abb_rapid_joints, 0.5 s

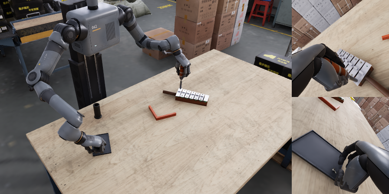R joints 4 54 -10 82 92 -63 -67, 493 -422 22, 1 3 -100, 55 83 3, 3, tips 17 33 107, 25 60 109, 6 44 75, -13 41 67. L joints -3 35 -9 124 21 -78 25, 508 296 159, -3 1 -100, -100 0 3, 21, tips 17 -26 123, 25 -63 125, 6 -64 125, -14 -43 56. Torso joints 703. Base. Camera 1245 -891 991, -53 60 -59, 75 66 -1
T_ROB_R: MoveAbsJ [4.4,54.5,-10.1,82.0,91.7,-62.8,-67.4], vmax, fine, tool0;
T_ROB_R: g_MoveTo 3.0;
T_ROB_R: Set_thumb [17.4,32.6,107.4];
T_ROB_R: Set_index [25.1,60.2,109.2];
T_ROB_R: Set_middle [5.6,43.8,75.0];
T_ROB_R: Set_ring [-13.1,40.7,66.6];
T_ROB_L: MoveAbsJ [-2.5,35.2,-9.2,123.7,21.3,-78.2,25.2], vmax, fine, tool0;
T_ROB_L: g_MoveTo 21.1;
T_ROB_L: Set_thumb [17.0,-26.3,123.4];
T_ROB_L: Set_index [25.0,-63.3,124.9];
T_ROB_L: Set_middle [5.6,-64.5,124.9];
T_ROB_L: Set_ring [-13.6,-42.8,56.2];
Set_torso [703.4];
Set_base [0.0,0.0,0.0];

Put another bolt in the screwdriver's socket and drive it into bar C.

T_ROB_R: g_MoveTo 2.8;
T_ROB_R: Set_thumb [17.5,33.0,108.1];
T_ROB_R: Set_index [25.3,60.5,109.3];
T_ROB_R: Set_middle [5.6,43.8,75.1];
T_ROB_R: Set_ring [-13.2,40.7,66.7];
T_ROB_L: MoveAbsJ [-2.3,35.1,-9.4,123.4,21.1,-78.1,25.2], vmax, fine, tool0;
T_ROB_L: g_MoveTo 6.1;
T_ROB_L: Set_thumb [21.1,-60.2,109.4];
T_ROB_L: Set_index [23.9,-47.9,119.7];
T_ROB_L: Set_middle [5.6,-47.5,117.0];
T_ROB_L: Set_ring [-13.4,-42.3,56.3];
